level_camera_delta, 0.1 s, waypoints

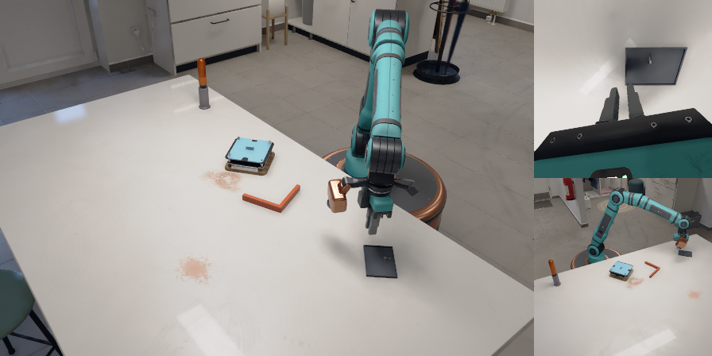R 277 866 1031, -3 100 0, 13 0 -99, 15. Base. Camera 1691, 0 57 82, 100 0 0

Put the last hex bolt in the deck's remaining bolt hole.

R529530448500524487500 B500499500
